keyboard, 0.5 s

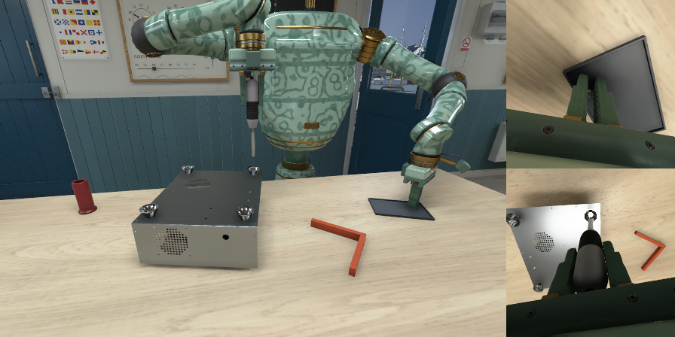R -3 51 641, 0 100 -1, 99 0 10, 31. L 475 349 627, 0 100 0, -77 0 -64, 9. Base. Camera 364, 0 35 94, 100 1 0

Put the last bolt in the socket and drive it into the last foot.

R> x31 L> a3 r2 s6 x3
